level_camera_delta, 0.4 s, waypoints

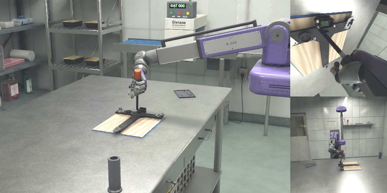R -81 515 1809, -69 26 -67, 68 53 -50, 0, tips 36 65 102, 19 32 73, 5 28 74, -8 25 70, -21 27 69. Base. Camera 652, 0 28 96, 100 1 0

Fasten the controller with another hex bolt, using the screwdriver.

R497492524479500496500t498503499i501499496m500500499r500503483l503501481 B500500500
